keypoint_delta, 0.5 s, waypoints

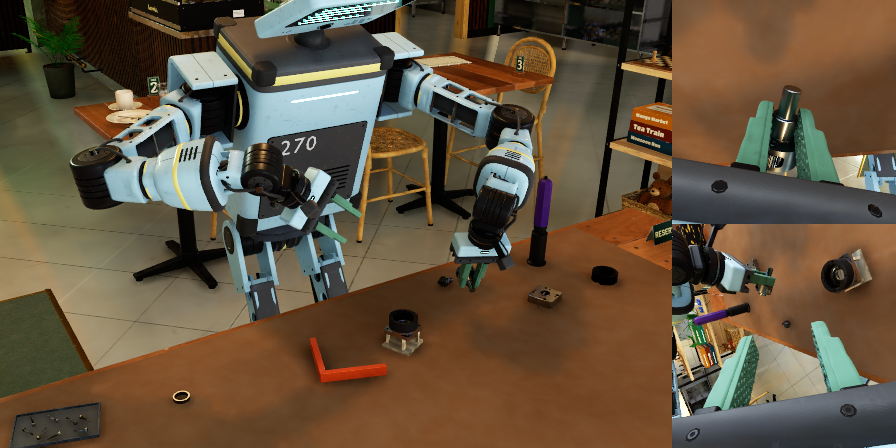R 16 574 1294, 70 64 30, -51 75 -42, 46. L 280 764 1426, -12 95 29, -98 -7 -17, 20. Camera 870, 0 40 91, 100 1 0

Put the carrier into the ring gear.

R533473535500512484499504473 L482451476467487487420485500
